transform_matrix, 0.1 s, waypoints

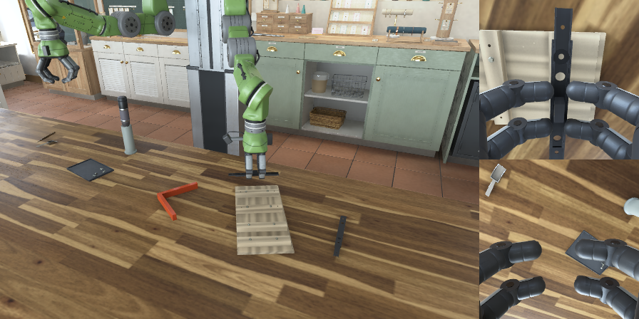R 490 -303 281, 0 0 -100, -42 91 0, 26, tips 18 -21 130, 18 21 131, -18 21 131, -18 -21 130. L 496 460 77, 0 -1 -100, -89 -46 0, 9, tips 19 13 129, 18 -12 128, -18 -13 128, -18 13 128. Base. Camera 1315 811 589, -80 -39 -46, -43 90 -1
right matrix: -0.905 -0.425 0.001 0.490 -0.425 0.905 0.004 -0.303 -0.002 0.004 -1.000 0.281; gripper: 0.026; thumb: 0.018 -0.021 0.130; index: 0.018 0.021 0.131; middle: -0.018 0.021 0.131; ring: -0.018 -0.021 0.130
left matrix: 0.457 -0.890 0.001 0.496 -0.890 -0.457 -0.008 0.460 0.008 0.003 -1.000 0.077; gripper: 0.009; thumb: 0.019 0.013 0.129; index: 0.018 -0.012 0.128; middle: -0.018 -0.013 0.128; ring: -0.018 0.013 0.128
base: 0.000 0.000 0.000

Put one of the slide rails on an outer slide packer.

right matrix: -0.904 -0.428 0.001 0.492 -0.428 0.904 0.004 -0.301 -0.002 0.003 -1.000 0.280; ring: -0.018 -0.021 0.131
left matrix: 0.464 -0.886 -0.006 0.497 -0.886 -0.464 -0.008 0.461 0.004 0.009 -1.000 0.041; gripper: 0.000; thumb: 0.019 0.011 0.129; index: 0.018 -0.008 0.126; middle: -0.018 -0.008 0.125; ring: -0.018 0.007 0.124
